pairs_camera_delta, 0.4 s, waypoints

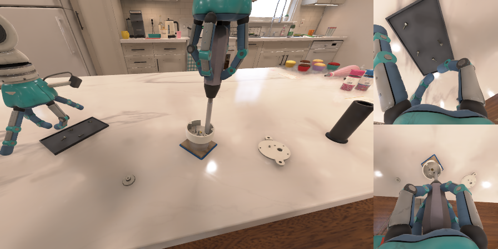R 50 -99 251, 0 81 59, 87 30 -40, 25, tips 0 -18 123, 20 0 123, 0 20 122, -18 0 122. L -349 10 357, 0 82 57, 99 8 -10, 14, tips 0 13 111, 96 0 109, 0 -14 111, -96 0 108. Base. Head -5 35. Camera 259, 0 -82 -58

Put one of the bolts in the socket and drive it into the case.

R: position x=+0 y=+7 z=+5 grip=-15 thumb thumb_x=+2 thumb_y=+29 thumb_z=-20 index index_x=-43 index_y=+1 index_z=-38 middle middle_x=+8 middle_y=-41 middle_z=-35 ring ring_x=+35 ring_y=+1 ring_z=-29 | L: position x=+0 y=+0 z=+0 grip=+1 thumb thumb_x=+0 thumb_y=+0 thumb_z=+0 index index_x=+0 index_y=+0 index_z=+0 middle middle_x=+0 middle_y=+1 middle_z=+0 ring ring_x=+0 ring_y=+0 ring_z=+0 | head pan=+0.2 tilt=+0.0
